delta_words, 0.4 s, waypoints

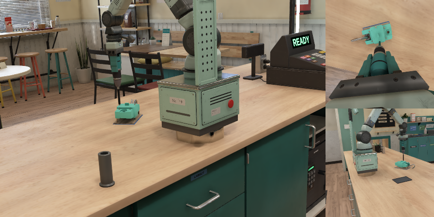R -227 309 1912, 0 100 0, -24 0 -97, 37. Camera 552, -1 26 97, 100 5 0

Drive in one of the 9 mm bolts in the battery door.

R down 4 away 1 tipaway 0 close 10
